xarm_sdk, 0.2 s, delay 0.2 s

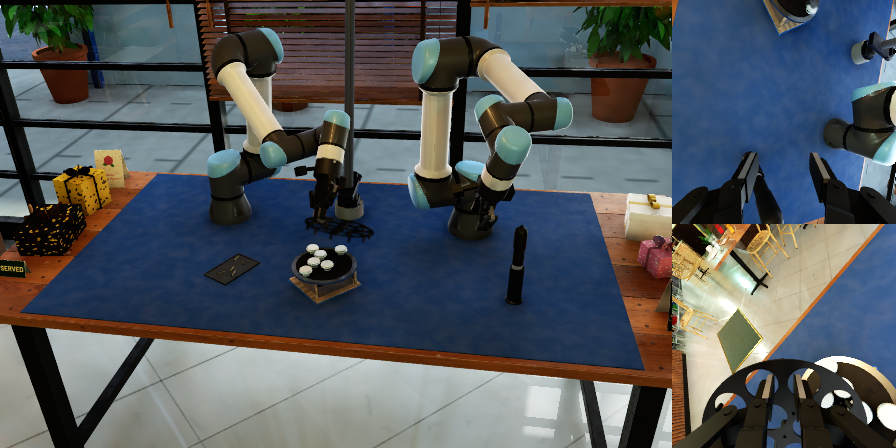R 467 7 1013, 70 -7 -71, -57 -65 -50, 21. L 485 432 1046, -40 -22 -89, -87 -19 45, 55. Camera 2000 385 1867, -85 -19 -49, -19 98 -4
right.set_servo_cartesian([467.3, 7.4, 1013.2, -144.9, -29.7, -60.5])
right.set_gripper_position(207)
left.set_servo_cartesian([485.1, 431.7, 1046.2, 153.4, -6.4, -74.3])
left.set_gripper_position(545)

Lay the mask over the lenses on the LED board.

right.set_servo_cartesian([456.4, -16.6, 980.5, -154.9, -18.5, -67.1])
right.set_gripper_position(0)
left.set_servo_cartesian([461.1, 506.1, 1039.6, 170.8, -2.1, -75.4])
